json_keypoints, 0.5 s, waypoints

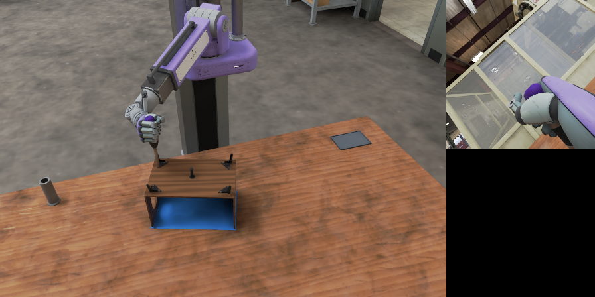R 628 -285 353, 65 75 12, 70 -65 30, 0, tips 36 65 102, 19 31 74, 6 28 74, -8 26 69, -20 27 68. Base. Camera 1568 -364 1031, -74 20 -64, 29 96 -3
{"arm": {"points": [550.1, -375.1, 338.8, 620.7, -278.3, 350.0, 634.7, -291.3, 356.0], "thumb": [36.2, 65.2, 101.9], "index": [19.1, 31.0, 73.6], "middle": [5.6, 28.4, 74.0], "ring": [-8.4, 25.7, 69.0], "little": [-19.9, 27.3, 68.3]}, "base": [0.0, 0.0, 0.000]}

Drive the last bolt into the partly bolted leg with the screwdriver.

{"arm": {"points": [549.3, -374.1, 334.8, 620.2, -277.6, 347.2, 634.1, -290.7, 353.3], "thumb": [34.6, 67.4, 100.4], "index": [20.1, 29.6, 67.5], "middle": [5.7, 28.1, 73.2], "ring": [-9.2, 28.8, 52.9], "little": [-17.0, 28.3, 53.3]}}
